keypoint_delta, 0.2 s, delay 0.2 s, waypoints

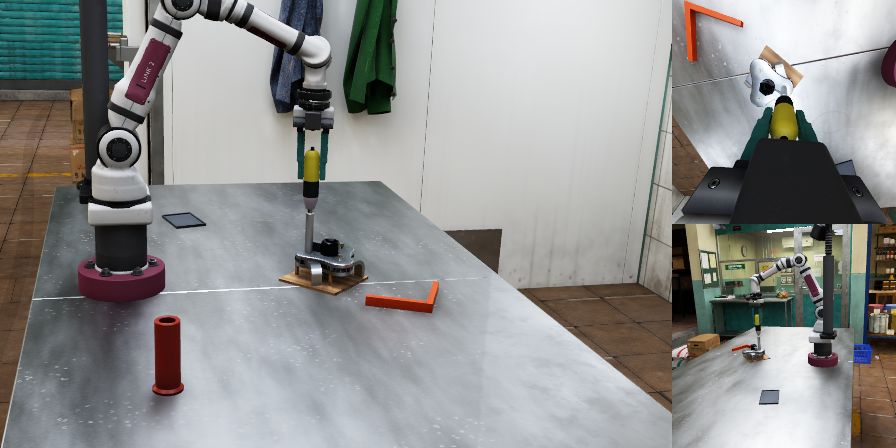R -33 403 1758, 0 100 1, -100 0 1, 33. Camera 1391, 1 28 96, 100 -4 0

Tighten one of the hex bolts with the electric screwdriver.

R499504500469500500535500500
